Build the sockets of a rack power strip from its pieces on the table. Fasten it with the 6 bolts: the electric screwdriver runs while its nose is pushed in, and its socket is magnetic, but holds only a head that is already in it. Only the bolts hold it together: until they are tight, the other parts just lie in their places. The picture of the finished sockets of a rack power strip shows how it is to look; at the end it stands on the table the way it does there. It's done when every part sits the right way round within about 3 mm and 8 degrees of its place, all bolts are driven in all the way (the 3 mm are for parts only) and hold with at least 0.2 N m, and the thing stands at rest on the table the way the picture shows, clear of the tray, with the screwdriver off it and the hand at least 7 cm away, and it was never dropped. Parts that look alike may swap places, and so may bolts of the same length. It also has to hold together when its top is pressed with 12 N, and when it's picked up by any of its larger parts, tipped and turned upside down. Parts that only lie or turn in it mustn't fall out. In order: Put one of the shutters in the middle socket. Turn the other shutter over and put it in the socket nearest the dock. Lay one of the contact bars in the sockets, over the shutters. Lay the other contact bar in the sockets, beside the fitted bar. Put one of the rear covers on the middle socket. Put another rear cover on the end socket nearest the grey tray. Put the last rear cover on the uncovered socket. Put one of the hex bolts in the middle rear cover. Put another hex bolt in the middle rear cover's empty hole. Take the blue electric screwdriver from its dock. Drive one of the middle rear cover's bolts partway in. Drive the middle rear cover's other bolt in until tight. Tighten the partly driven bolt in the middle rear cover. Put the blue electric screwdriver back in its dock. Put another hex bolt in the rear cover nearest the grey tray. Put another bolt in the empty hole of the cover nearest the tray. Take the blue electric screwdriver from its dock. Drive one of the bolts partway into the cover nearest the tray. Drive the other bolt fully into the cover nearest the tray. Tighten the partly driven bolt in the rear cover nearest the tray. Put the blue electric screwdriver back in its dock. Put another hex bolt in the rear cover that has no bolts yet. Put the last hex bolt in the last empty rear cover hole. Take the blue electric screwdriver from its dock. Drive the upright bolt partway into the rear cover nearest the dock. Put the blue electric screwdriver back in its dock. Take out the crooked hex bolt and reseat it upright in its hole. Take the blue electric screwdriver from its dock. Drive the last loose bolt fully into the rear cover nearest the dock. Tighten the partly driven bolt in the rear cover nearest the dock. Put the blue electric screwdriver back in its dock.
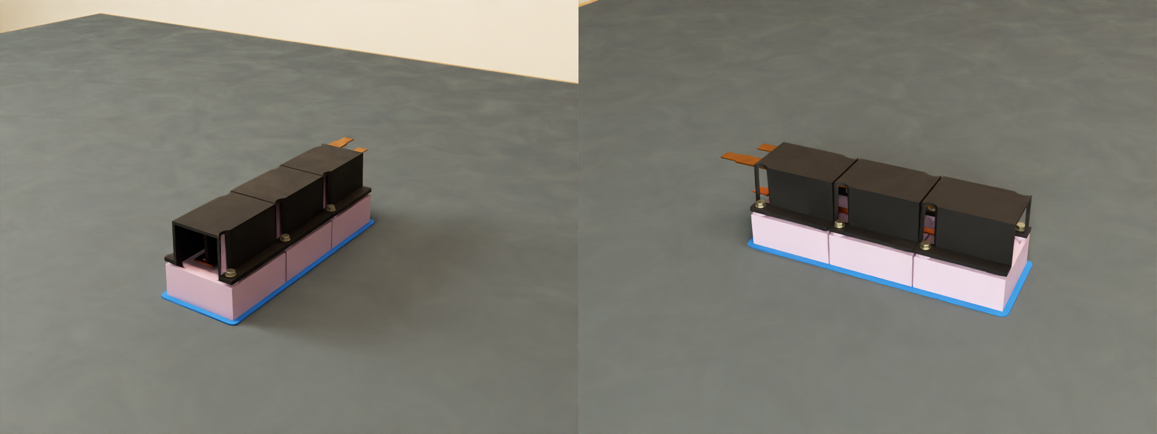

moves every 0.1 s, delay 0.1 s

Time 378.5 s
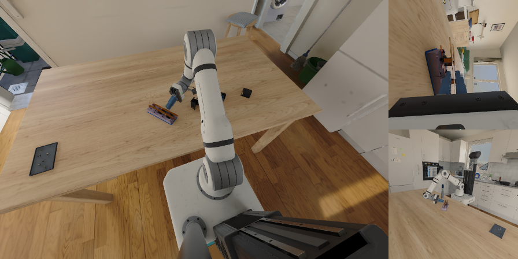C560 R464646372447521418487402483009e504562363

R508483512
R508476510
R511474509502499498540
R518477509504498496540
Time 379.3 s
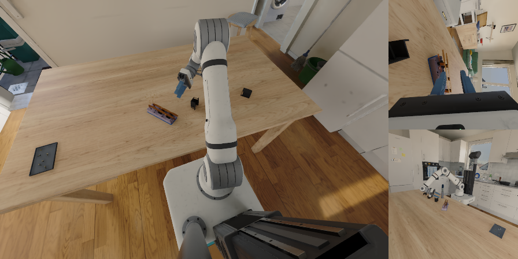C560 R480632382453536420477407472036e512553358

R554501515512495488500
R555502514513495488500
R554503513513495487500
R553503514513495487500
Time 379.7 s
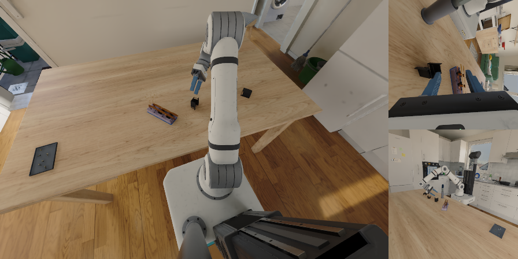C560 R503632388465557426464419454056e520548355

R552504515513495487500
R553506516513495487500
R554507516513495487500
R554507516513495487500
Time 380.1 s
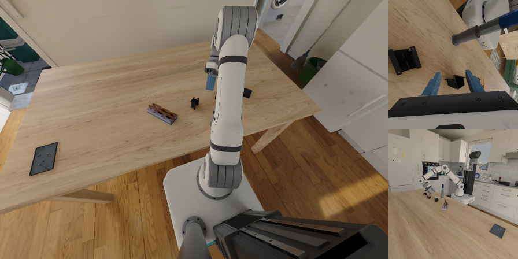C560 R525634394482575436454436438056e526545352

R554508515513495487500
R554509516513495487500
R555510516513495487500
R555510517513495487500
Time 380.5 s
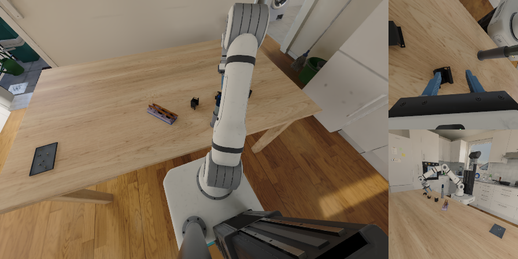C560 R548637401501587451448458425056e532543349

R553511517513495487500
R552513517512495488500
R549513516512495488500
R546513515512496489500
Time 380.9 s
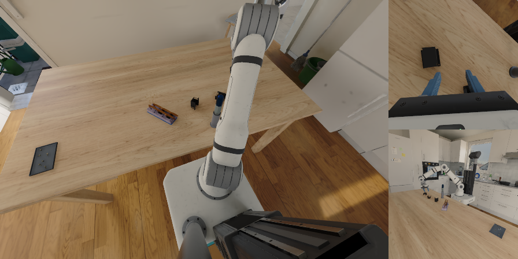C560 R570641408519592467448481417056e537543348

R539511512510496490500
R528509509507497493500
R517506505504498496500
R507503502502499498500
